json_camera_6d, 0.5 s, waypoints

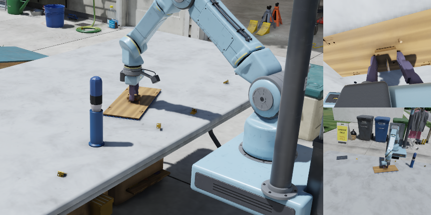R -106 -38 1842, -4 93 37, 25 -35 90, 39. Base. Camera 680, 4 -93 -37
{"arm": {"position": [-0.106, -0.038, 1.842], "rotation": [-0.967, -0.127, 0.221, 0.252, -0.350, 0.902], "gripper": 0.039}, "base": [0.000, 0.000, 0.000]}

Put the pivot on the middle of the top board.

{"arm": {"position": [-0.106, -0.032, 1.844], "rotation": [-0.967, -0.127, 0.221, 0.253, -0.350, 0.902], "gripper": 0.029}, "base": [0.000, 0.000, 0.000]}
